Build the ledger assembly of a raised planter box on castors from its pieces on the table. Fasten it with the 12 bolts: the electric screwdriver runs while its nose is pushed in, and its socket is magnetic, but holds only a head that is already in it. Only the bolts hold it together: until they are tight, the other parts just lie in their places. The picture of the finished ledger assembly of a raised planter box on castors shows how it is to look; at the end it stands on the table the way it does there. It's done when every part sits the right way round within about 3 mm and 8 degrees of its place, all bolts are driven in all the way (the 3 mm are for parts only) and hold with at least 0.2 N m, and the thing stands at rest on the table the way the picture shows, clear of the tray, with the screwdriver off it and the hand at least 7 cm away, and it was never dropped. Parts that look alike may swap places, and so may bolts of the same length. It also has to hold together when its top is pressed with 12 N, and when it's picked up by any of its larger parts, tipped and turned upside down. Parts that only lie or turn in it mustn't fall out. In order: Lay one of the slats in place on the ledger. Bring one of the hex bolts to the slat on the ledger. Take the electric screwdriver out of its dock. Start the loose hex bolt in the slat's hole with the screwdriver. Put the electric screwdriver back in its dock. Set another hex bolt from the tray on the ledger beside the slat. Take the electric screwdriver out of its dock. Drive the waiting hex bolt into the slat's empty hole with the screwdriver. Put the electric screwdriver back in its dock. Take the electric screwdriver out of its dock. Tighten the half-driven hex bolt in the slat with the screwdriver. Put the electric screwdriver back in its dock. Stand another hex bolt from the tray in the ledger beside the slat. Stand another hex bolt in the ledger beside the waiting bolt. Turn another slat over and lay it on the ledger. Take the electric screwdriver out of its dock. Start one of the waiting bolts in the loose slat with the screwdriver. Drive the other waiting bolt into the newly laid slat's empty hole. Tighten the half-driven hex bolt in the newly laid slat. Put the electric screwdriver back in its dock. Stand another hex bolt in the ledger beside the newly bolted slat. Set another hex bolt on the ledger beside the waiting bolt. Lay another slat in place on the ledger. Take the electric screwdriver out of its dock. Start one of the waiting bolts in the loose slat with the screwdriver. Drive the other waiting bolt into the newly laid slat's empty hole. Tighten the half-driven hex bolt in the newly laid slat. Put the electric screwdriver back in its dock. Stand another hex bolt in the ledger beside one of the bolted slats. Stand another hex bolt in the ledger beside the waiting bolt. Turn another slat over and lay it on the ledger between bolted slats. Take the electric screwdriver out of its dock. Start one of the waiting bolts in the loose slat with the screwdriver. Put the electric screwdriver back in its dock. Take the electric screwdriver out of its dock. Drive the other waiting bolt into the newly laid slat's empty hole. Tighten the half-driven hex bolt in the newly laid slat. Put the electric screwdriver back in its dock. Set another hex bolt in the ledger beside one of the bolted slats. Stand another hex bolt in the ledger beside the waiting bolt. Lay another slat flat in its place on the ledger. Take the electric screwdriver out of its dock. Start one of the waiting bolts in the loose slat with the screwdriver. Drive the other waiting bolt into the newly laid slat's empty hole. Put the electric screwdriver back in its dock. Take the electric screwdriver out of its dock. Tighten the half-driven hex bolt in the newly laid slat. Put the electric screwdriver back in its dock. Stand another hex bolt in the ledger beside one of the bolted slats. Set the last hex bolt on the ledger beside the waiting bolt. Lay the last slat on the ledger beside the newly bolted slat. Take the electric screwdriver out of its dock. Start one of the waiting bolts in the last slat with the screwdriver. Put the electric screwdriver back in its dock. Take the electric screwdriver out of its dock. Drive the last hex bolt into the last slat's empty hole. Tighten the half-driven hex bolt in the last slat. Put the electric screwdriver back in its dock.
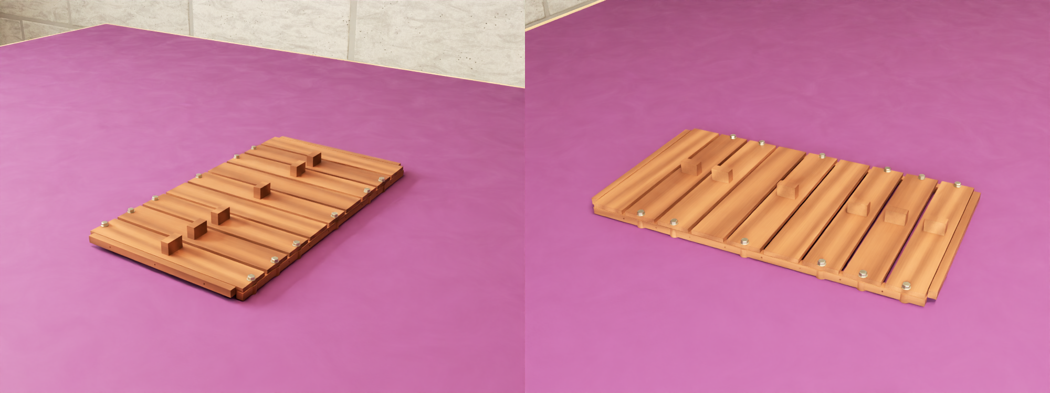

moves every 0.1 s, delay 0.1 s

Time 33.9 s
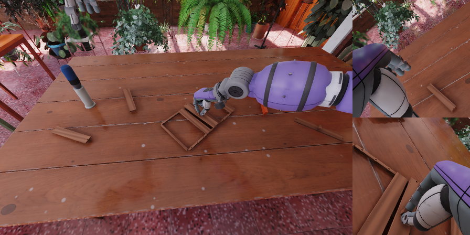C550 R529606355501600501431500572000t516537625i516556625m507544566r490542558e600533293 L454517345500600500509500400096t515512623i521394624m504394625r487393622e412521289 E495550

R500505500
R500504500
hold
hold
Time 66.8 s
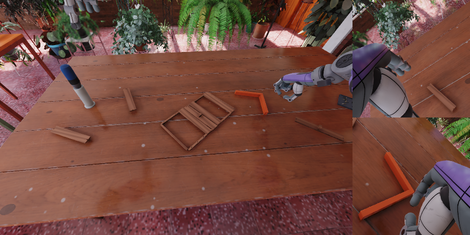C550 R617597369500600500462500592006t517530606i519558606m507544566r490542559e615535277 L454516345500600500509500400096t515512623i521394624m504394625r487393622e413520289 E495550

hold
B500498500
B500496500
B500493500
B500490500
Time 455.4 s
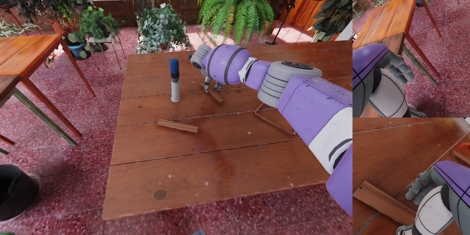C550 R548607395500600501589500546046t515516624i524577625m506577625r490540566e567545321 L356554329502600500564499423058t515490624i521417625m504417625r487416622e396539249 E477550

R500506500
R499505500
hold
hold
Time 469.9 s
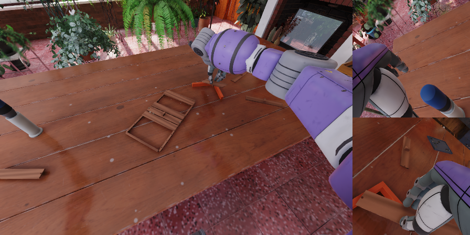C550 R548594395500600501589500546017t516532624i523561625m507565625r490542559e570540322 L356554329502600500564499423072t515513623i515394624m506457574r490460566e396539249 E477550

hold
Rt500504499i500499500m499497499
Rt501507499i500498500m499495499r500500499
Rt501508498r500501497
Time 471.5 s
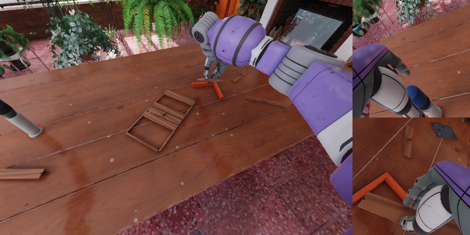C550 R540586390482598495590518540017t516532624i523562625m506565625r490541562e571538322 L365553330518598504560492420056t515501626i515405626m506457574r490460566e397541249 E477550

R475494483494505517500m500497500e505501498 L526506502503503486500t500497498i500510499
R474495484494506517500r500501498 L527506502503503486500t500493499i500511500
R474495484494506518500t500503499 L527506503504503486500t500491500i500511500
R474496482493505518500t499502499i500501500 L529508504504504485500t500489500i500512500
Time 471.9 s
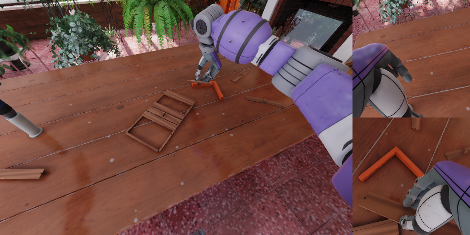C550 R528583382458590490585543531016t516532624i523562625m506566626r490541561e573539321 L377555331537593508554485417041t515494625i515419625m506457574r490460566e398546249 E477550

R475496482494505517500t499502500m500497499r500499501 L530508504504504484500t500489500i500512500
R474496481494505518500t500502500m500498499r500499502 L533508504504504483500t500491500i500505500
R474496482494505518500t500502500 L535507504505504482500t500490500i500505500
R475496482494505517500i500501500r500500502e508509495 L535508504505504482500t500499499i500503499
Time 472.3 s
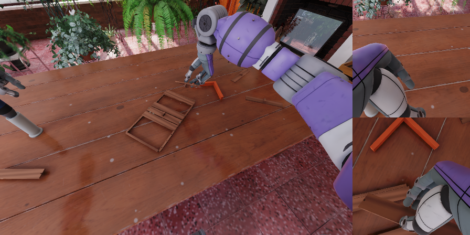C550 R515581374435575487572566520017t516531625i523562625m506565626r490541561e576543319 L391558333558581511545479413021t515481625i515432626m506457574r490460566e401553249 E477550

R475496481494505518500t499501499 L535509504505504481500t501488497i502516496m500500499r500500498
R476496482494505518500 L534509503504504482500t502475492i504527490m500500497r500500497
R476496482494505517500r500500501 L534509503504504482500t503468488i505531485m500500497
R475496482494505517500t500503499i500499500 L535510504505504482500t502479492i503516492m500500497r500500497
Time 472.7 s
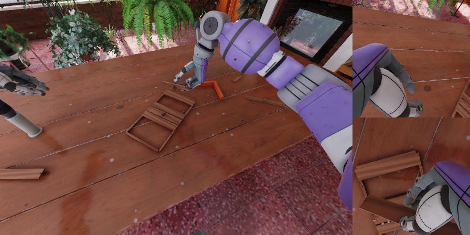C550 R504578366417555487554584508018t516531624i523563625m506565626r490541563e579547316 L407560334578562512534475409000t516467622i517448621m506457573r490460564e407563249 E477550

R474495482494505517500t501507499i500498500m500497499r500500499 L535510504505504482500t499510504i497482506m500500502r500500503
R473495481494505518500t501509498i500497500m500496499r500500497 L535510504505504482500
R473495481494505518500 L536510504505504482500
R474496482494505517500t499495501i500502501m501500500r500499503 L537509504505504482500m500500502
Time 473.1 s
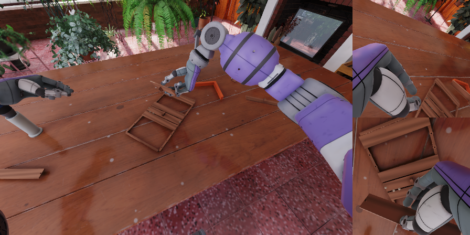C550 R494576359406534490534594498016t516532624i523562625m506565626r490541563e582554313 L421563336590541511523474406000t515464622i517446623m506457572r490460564e416573249 E477550

R473497481494505517500 L538509504504505482500m500500501
R471497481494506518500m500502500r500500504e501518488 L537509505504504482500e523516498
R471497481494506518500 L533509504504503484500e515513493
R472497480494505518500 L525507502504503488500e508509493
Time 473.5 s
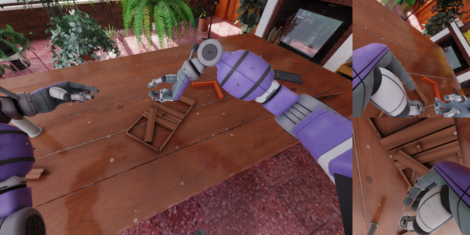C550 R482573351400508496509599488016t515532624i523563626m507563625r490540565e582562308 L437566338599516507510476403011t515472624i515435626m506457574r490460566e427581249 E477550

R472497480494505518500 L516505501502502492500e503505495
R473497482495505516500 L507502501
R475498484495505515500 L502501501500500499500
R481499487496504512500
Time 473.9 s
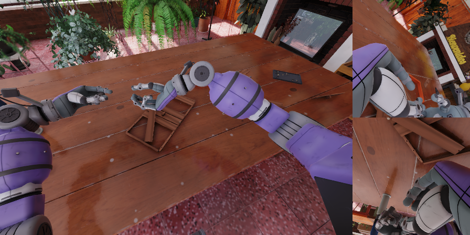C550 R468570343402480505479595479018t515530624i523563626m506563625r490540566e579571303 L447568339600499504503479402011t515472624i515435626m506457574r490460566e429584247 E477550

R488499491498502508500
R495500496499501504500
R498500499
hold
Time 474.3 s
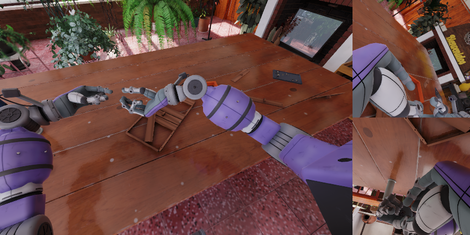C550 R462569339406468510466591476018t515530624i523563626m506563625r490540566e576577299 L447568339600499503503479402011t515472624i515435626m506457574r490460566e429584247 E477550

hold
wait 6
L502500499
L504500499t500499500e498501496
L506500500
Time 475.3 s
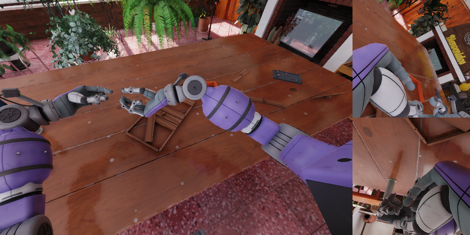C550 R462569339406468510466591476018t515530624i523563626m506563625r490540566e576577299 L447568339600499504503479402011t515472624i515435626m506457574r490460566e429584247 E477550

L506500500
L506501500501500499500
L505501500i500501500
L505500500
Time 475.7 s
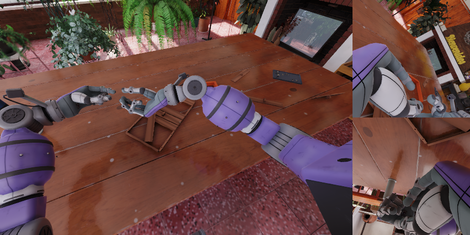C550 R462569339406468510466591476018t515530624i523563626m506563625r490540566e576577299 L450568339600499503503480402011t515471624i515435626m506457574r490460566e429585246 E477550

L505500500500499500500e497501496
L506500500
L505500500e495500495
L505501500500500499500
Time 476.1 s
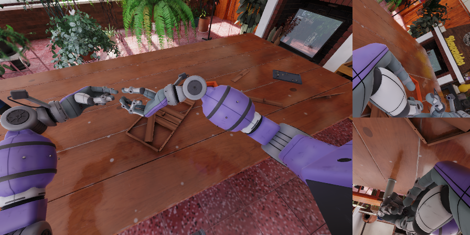C550 R462569339406468510466591476018t515530624i523563626m506563625r490540566e576577299 L452569339600499504504480402010t515471624i515436626m506457574r490460566e429585245 E477550

L505501500
L506501500
L506500500
L506500501
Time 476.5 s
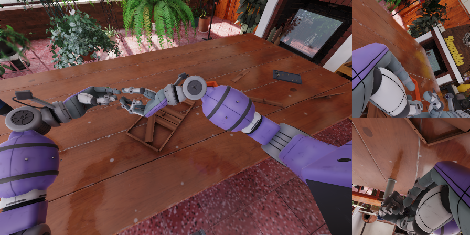C550 R462570339406468510466591476018t515530624i523563626m506563625r490540566e576577299 L454569339600498504504480402010t515471624i515436626m506457574r490460566e429586244 E477550

L505499501
L504499501
L502500500
hold
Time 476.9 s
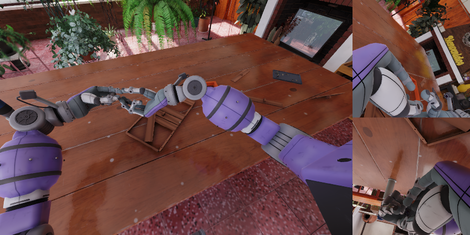C550 R462570339406468510466591476018t515530624i523563626m506563625r490540566e576577299 L456568339600498504504480402010t515471624i515436626m506457574r490460566e430586244 E477550

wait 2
Lt500499500i500502500
Lt500495499i500506499m500500499r500500499
L500500500501500500500t500490497i501510497m500500497r500500497
Lt501488497i502511497
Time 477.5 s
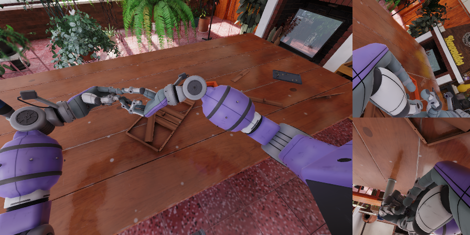C550 R462570339406468510466591476018t515530624i523563626m506563625r490540566e576577299 L457569339600498504504480402005t515469624i516440625m506457574r490460566e430586244 E477550

Lm500500497r500500497
Lm500500497r500500497
Lt500497499i500503499m500500497
Lt500496499i500504499m500500497r500500497
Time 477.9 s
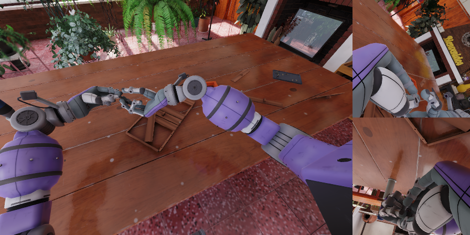C550 R462570339406468510466591476018t515530624i523563626m506563625r490540566e576577299 L457569339600498504504481402000t516460622i517447623m506456570r490460562e430587244 E477550

Lm500500497r500499497
Lm500500497
Lt500498500i500502500m500500497r500499497
L501499500t501496499i501504499m500500497
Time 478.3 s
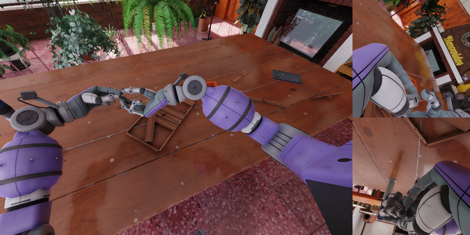C550 R462570339406468510466591476018t515530624i523563626m506563625r490540566e576577299 L457569339600498504504481402000t516460622i517448623m506456567r490459559e430587244 E477550

Lt501495499i501505498r500499498
L501500500t501494499i501506498m500499498r500499499
Lr500498499
Lm500499499
Lt500496499i500504499
Lt500493498i501507498
hold
Lt501492497i502508497
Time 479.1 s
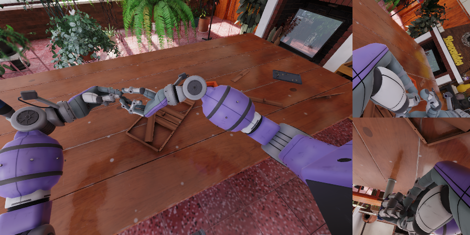C550 R462570339406468510466591476018t515530624i523563626m506563625r490540566e576577299 L457568339600498504504481402000t516459623i517448624m507455563r490456556e431587244 E477550

hold
Li501508497
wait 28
R508503499 L492500499t501494498i501506497m500500501r500501501
R518507498t500499500 L482501499t500499500i500501500m500500502r500502505
R525509498502498499500i500501499m500501500 L473502498500500502500t500508501i499491501m500503508r500502506
